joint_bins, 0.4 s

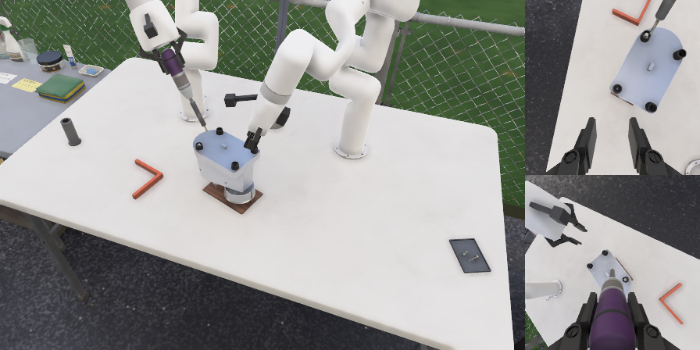R joints 11 -29 1 116 29 73 -22, 428 -148 467, 25 51 -82, 55 -78 -31, 37. L joints 19 -9 1 116 20 64 -66, 483 102 325, 7 -36 -93, -98 -19 0, 40. Camera 1255 409 1010, -66 -24 -71, -34 94 0

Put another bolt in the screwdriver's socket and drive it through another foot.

132 133 166 111 85 150 144 0 111 122 110 139 117 132 119 115
